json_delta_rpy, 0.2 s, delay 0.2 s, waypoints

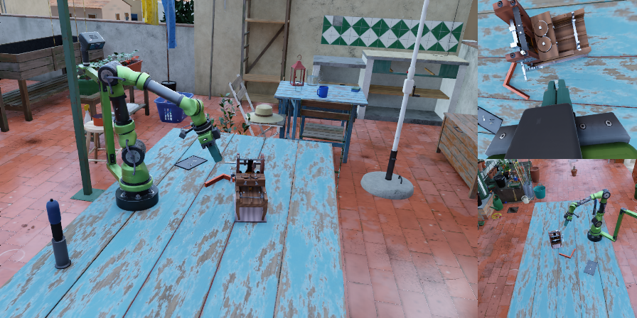R 249 -215 222, 38 -16 -91, -56 -82 -8, 6. Camera -461 -1364 811, 53 75 -40, 83 -56 4

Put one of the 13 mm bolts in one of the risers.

{"arm": {"position": {"x": 10.5, "y": -56.8, "z": -42.4}, "rotation": {"roll": -5.4, "pitch": -4.6, "yaw": 1.2}, "grip": 0.00}}
